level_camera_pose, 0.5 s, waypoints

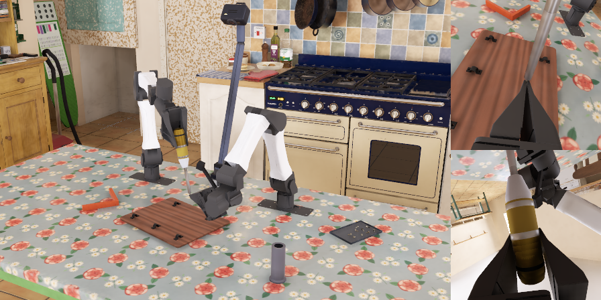R -151 560 1730, 41 34 -85, 91 -9 41, 36. L -116 735 1702, -66 47 58, 65 -1 76, 1. Camera 1600, 0 32 95, 100 1 0
R462640683541534415591491541036 L471684676434547558565499576001

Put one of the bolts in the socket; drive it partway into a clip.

R462640683541534415591491540026 L471684675433547558565498576016
